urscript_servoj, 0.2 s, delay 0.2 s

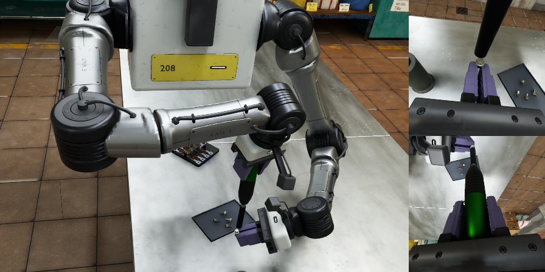R joints 84 5 -86 103 101 -98 79, 359 70 315, -26 -10 -96, 35 -94 0, 31. L joints 6 29 -28 106 90 -71 107, 363 86 104, -13 -90 -41, -99 14 0, 4. Torso joints 396. Base. Camera 992 -200 867, -79 21 -58, 20 98 9
servoj([1.4715, 0.0952, -1.5073, 1.8009, 1.7605, -1.7064, 1.3735]) # right
rq_move(170) # right
servoj([0.0974, 0.5039, -0.4811, 1.8578, 1.5747, -1.2466, 1.8599]) # left
rq_move(245) # left
set_torso([0.396])
set_base([0.000, 0.000, 0.0000])

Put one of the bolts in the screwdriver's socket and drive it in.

servoj([1.4516, 0.0996, -1.5250, 1.8119, 1.7379, -1.6912, 1.3766]) # right
rq_move(255) # right
servoj([0.0976, 0.5040, -0.4811, 1.8589, 1.5746, -1.2465, 1.8609]) # left
rq_move(255) # left
set_base([0.000, 0.000, 0.0003])
